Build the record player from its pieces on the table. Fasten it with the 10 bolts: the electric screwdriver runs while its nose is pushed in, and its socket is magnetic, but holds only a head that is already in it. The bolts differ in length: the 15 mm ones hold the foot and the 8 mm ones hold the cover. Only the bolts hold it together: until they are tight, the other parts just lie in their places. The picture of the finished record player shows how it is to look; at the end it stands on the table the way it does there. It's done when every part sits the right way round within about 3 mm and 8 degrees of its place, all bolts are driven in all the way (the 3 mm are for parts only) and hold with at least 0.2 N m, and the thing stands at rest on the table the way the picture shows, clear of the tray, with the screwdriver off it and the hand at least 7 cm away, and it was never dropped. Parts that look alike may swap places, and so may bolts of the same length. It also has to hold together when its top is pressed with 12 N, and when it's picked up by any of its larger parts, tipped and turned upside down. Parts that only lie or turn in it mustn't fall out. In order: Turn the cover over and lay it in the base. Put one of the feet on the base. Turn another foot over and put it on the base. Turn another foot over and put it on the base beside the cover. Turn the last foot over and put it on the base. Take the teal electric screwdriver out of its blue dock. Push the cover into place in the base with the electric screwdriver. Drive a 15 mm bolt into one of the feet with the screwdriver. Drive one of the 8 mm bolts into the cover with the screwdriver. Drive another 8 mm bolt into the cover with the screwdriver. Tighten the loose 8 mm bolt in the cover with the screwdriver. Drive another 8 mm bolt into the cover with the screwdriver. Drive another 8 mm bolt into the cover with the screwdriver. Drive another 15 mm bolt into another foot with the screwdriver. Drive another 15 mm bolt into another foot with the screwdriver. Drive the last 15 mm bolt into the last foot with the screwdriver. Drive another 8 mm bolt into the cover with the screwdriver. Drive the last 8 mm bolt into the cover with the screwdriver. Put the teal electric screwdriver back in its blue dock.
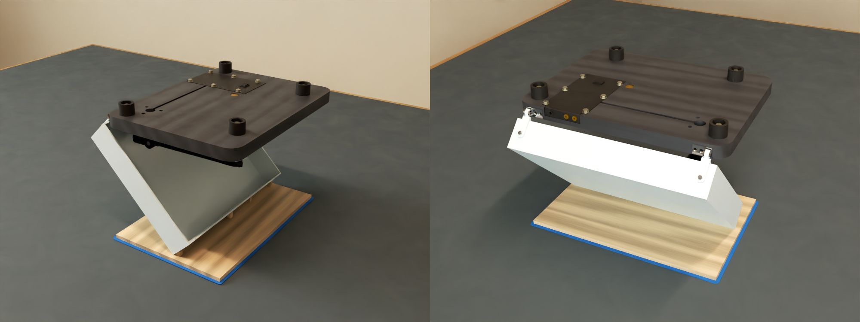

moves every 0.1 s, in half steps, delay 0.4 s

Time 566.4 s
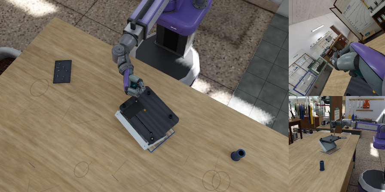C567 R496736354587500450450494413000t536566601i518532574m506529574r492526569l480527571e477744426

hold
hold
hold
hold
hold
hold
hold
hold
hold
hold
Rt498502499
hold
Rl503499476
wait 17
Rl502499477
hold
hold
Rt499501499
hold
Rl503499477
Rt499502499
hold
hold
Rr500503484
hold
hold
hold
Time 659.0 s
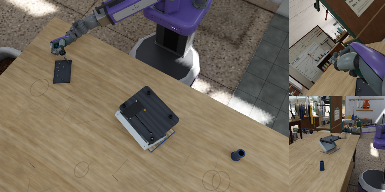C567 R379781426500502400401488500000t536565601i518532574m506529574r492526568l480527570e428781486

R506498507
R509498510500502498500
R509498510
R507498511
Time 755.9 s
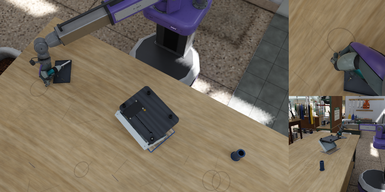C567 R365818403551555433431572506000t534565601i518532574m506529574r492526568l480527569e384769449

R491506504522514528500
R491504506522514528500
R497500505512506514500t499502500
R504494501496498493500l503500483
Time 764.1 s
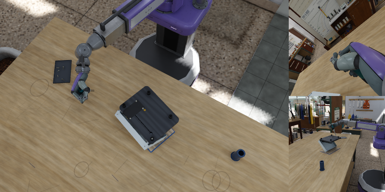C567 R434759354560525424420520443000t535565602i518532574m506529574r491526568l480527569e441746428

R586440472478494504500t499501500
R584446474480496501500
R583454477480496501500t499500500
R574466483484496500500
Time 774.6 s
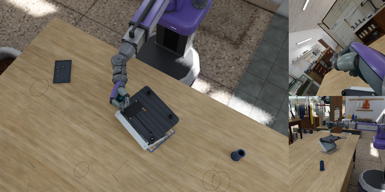C567 R479742339567503425426491434000t535565602i518532574m506529574r492526568l481528569e476748417

hold
hold
hold
hold
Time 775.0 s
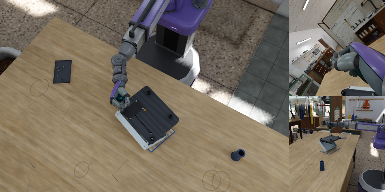C567 R479742339567503426426491433000t535565602i518532574m506529574r492526568l481528569e476748417

hold
hold
Rr499500496
hold
hold
hold
Rl502500483
hold
hold
hold
Rr500500496
hold
hold
hold
hold
Rl501499483
Rt499502500
hold
Rt499502499
hold
Rr499499496
hold
hold
Rr499500496
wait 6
Rt499501498
Rr499501496
Rl502500482
hold
Rt499501500
hold
hold
Rt499501500
hold
Rt499501500
Rr500500496
hold
Rl501499483
hold
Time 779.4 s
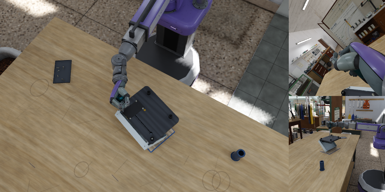C567 R479742339567503425426491433000t535565602i518532574m506529574r492526568l481528569e476748417

hold
Rr499500496
Rt499502500
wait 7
Rt499502498
hold
hold
Rl502500482
hold
hold
hold
hold
hold
Rt498501500
hold
hold
Rl501499483
hold
R499502502t499501499
R499496502
R497488503r499499496
R489482507497502497500
R479476514496506499500
R463472524495510503500t499500500r500500496
R444474533493516506500
R426484540493520506500
R413494549494522508500
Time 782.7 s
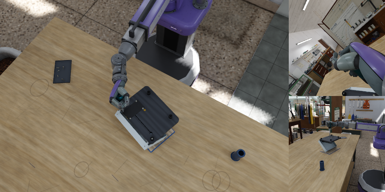C567 R478740339566502425426491434000t535565601i518532574m506529574r491526568l481527569e476747418

R407504557494524508500
R408512559493524506500r500501496
R410520560494524501500t499501500
R412528560498522499500
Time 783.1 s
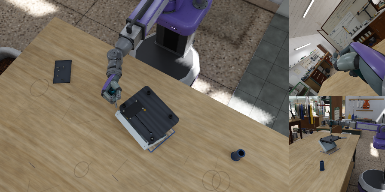C567 R468736344559500419420486442000t535565602i518532574m506529574r491526568l480527569e472745423

R414532559500520498500
R414536559500520498500
R417540563499522496500l503500483
R420542566499522496500
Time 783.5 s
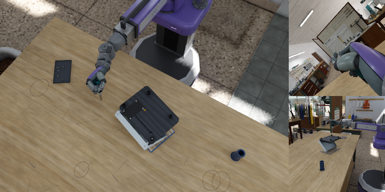C567 R449738355545498411412481456000t535565602i518532574m506529574r491526568l480527569e464749433

R420544568499524496500
R422542566501524496500
R421538564501526496500
R419534562503526495500l502500483
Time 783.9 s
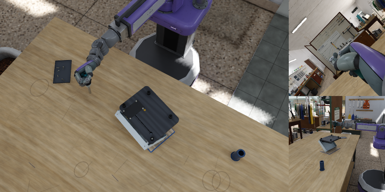C567 R431745367532496405407482469000t536565602i518532574m506529574r492526568l481527569e457755442

R421532562503526495500
R420532566503528497500
R421530570503528497500
R423526569505528497500
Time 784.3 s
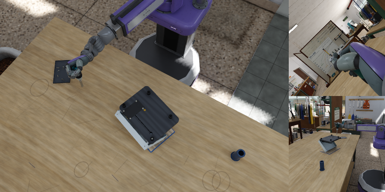C567 R414754380516494401402485485000t536565602i518532574m506529574r492526568l481528569e451762451

R423526569505526497500
R421528572505526497500l502499483
R426530573503524495500
R432532571503522495500
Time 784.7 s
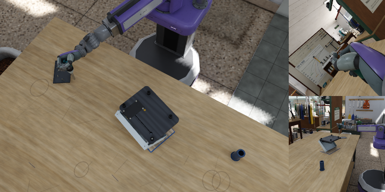C567 R398761393498496400401487503000t536565602i518532574m506529574r492526568l481527569e446767458

R440534563503520497500l502500483
R447534553503516497500
R460530537501512498500r500500496
R472526526501510498500
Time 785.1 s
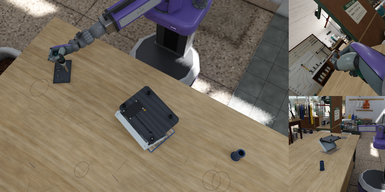C567 R382767408481498402402489519000t536565602i518532574m506529574r492526568l480527569e439770465

R484520517
R492514508
hold
R500502500
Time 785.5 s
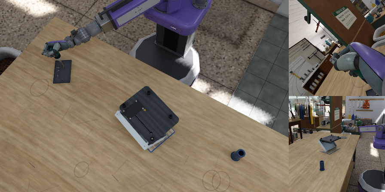C567 R370774419471500404405491529000t536565602i518532574m506529574r492526568l480527569e433775470

hold
hold
hold
hold
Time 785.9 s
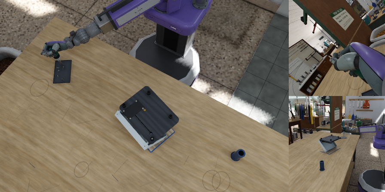C567 R368778421468500405406491532000t536565602i518532574m506529574r492526568l480527569e432778471

hold
Rr501501495
hold
hold
hold
Rr500500496
Rt498501500
Rr499500496
hold
hold
Rt498502499
hold
Rt499501499
hold
hold
hold
hold
Rt498501500
hold
Rt498502500
hold
hold
Rt499501499
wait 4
R502504501
R502510501502500500500
R502512501
R502510501
R500508502502500500500
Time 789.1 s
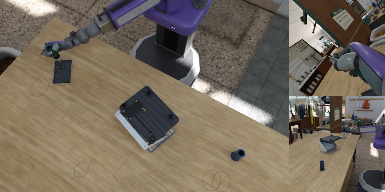C567 R368778421468500405406491532000t535565602i518532574m506529574r492526568l481527569e432778471

hold
R502500501502494500500
R508500500502488500500
R512500499500478500500
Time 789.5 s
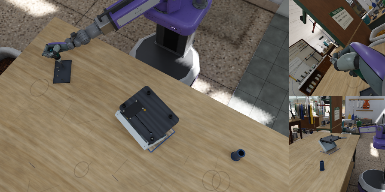C567 R368781421468500405406491532000t535565602i518532574m506529574r492526568l481527569e432780471

R516498500500468500500t498502500
R517500502502462500500
R519500503502462500500t498502499
R520500505502462500500
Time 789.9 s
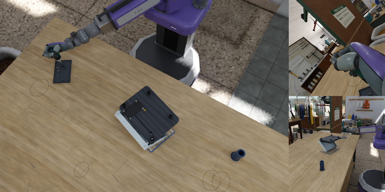C567 R369781421473501404404491527000t535565602i518532574m506529574r492526568l481527569e431780472

R520500507500460500500
R520500507500460500500r500500495
R518500508500460500500t498502499
R519500510500462500500
